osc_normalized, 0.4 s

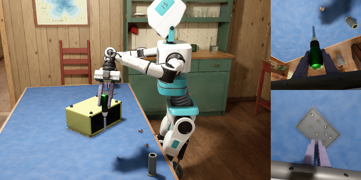R 547 -451 53, 1 2 -100, 100 -9 1, 9. L 445 630 322, 9 52 -85, -99 16 -1, 37. Base. Camera 288 1880 829, 0 -95 -33, -100 -1 1

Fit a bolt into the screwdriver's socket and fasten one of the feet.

[0.012, 0.024, -0.064, -0.084, 0.018, 0.086, 0.85, 0.000, 0.000, 0.000, 0.000, 0.000, 0.000, 0.99, 0.000, 0.000, 0.000]
